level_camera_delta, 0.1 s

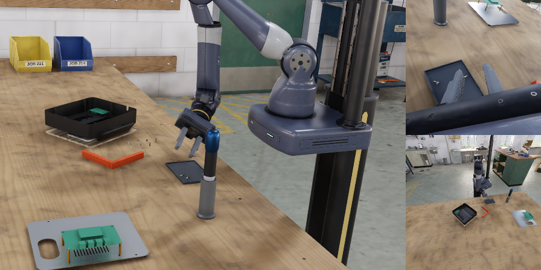R -6 591 1535, -26 47 -84, -87 -49 -1, 36. Base. Camera 664, 3 33 94, 100 -8 0

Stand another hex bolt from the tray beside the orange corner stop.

R507500489491520480501 B500500500
